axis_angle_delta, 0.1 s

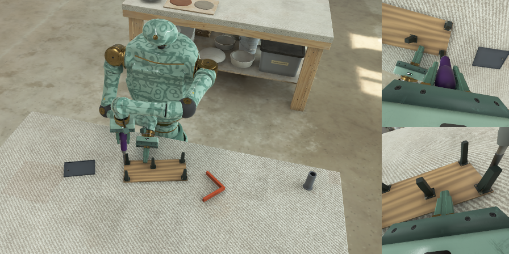R 457 25 22, 84 15 -52, 17 -98 0, 0. L 499 -69 169, 0 1 -100, 31 -95 0, 35. Base. Camera 1794 445 1441, -76 -12 -65, -21 98 7

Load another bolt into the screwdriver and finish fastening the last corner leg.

right position: 0.0 0.0 -0.4; rotation: -0.35 0.93 0.07 0.7; gripper: 0.0
left position: 0.1 0.0 0.0; gripper: 2.5
base: 0.0 0.0 0.0
